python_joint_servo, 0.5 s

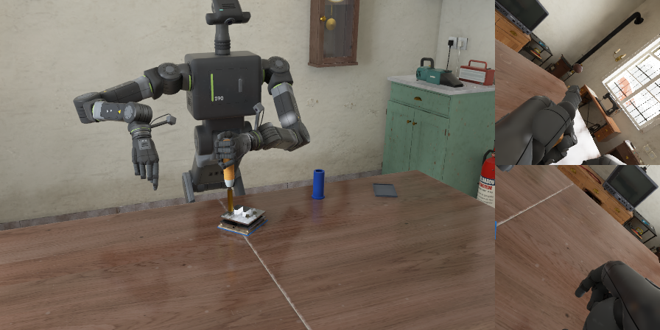R joints 54 71 -51 108 59 -63 35, 500 -368 153, 0 1 -100, 100 2 0, 30, tips 16 16 124, 15 78 125, 6 44 74, -10 40 66, -22 39 59. L joints 49 -1 -43 73 82 -30 42, 549 -204 267, -23 -97 -3, -97 23 1, 0, tips 54 -100 78, 21 -35 71, 5 -31 65, -11 -32 69, -30 -50 77. Torso joints 278. Base. Camera 1864 -495 671, -90 29 -33, 31 95 -2
right.servo_j([0.937, 1.237, -0.895, 1.879, 1.025, -1.100, 0.613])
right.gripper.move(0.030)
right.move_thumb(0.016, 0.016, 0.124)
right.move_index(0.015, 0.078, 0.125)
right.move_middle(0.006, 0.044, 0.074)
right.move_ring(-0.010, 0.040, 0.066)
right.move_little(-0.022, 0.039, 0.059)
left.servo_j([0.862, -0.013, -0.744, 1.276, 1.428, -0.527, 0.734])
left.gripper.move(0.000)
left.move_thumb(0.054, -0.100, 0.078)
left.move_index(0.021, -0.035, 0.071)
left.move_middle(0.005, -0.031, 0.065)
left.move_ring(-0.011, -0.032, 0.069)
left.move_little(-0.030, -0.050, 0.077)
torso.move(0.278)
base.move(0.000, 0.000, 0.000)

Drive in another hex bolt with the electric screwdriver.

right.servo_j([0.938, 1.235, -0.895, 1.876, 1.025, -1.100, 0.611])
right.move_thumb(0.015, 0.015, 0.124)
right.move_ring(-0.010, 0.041, 0.065)
right.move_little(-0.022, 0.040, 0.059)
left.servo_j([0.857, -0.012, -0.751, 1.265, 1.443, -0.521, 0.712])
left.move_thumb(0.055, -0.100, 0.078)
left.move_index(0.022, -0.037, 0.065)
left.move_middle(0.005, -0.034, 0.060)
left.move_ring(-0.011, -0.034, 0.065)
